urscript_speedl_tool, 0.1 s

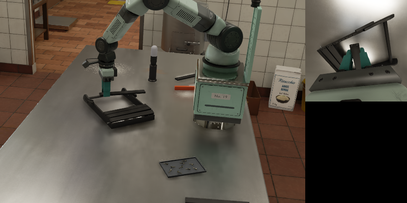R -161 780 1739, 0 100 0, -29 0 96, 25. Camera 874, 3 42 91, 100 -6 0

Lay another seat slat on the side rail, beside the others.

speedl(in_tool([0.019, -0.118, 0.111, -0.02, -0.01, -0.39]), a=5)
rq_move(207)
